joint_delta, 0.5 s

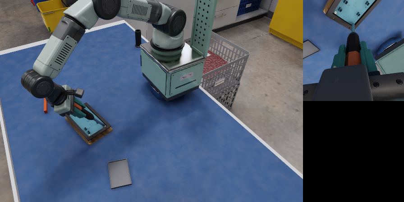R joints -12 57 5 70 -3 81 43, 484 106 943, -46 -11 -88, -36 -88 30, 27. Camera 575 795 1602, -37 -62 -69, -86 51 0

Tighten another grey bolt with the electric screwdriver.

R498507499484499519501473
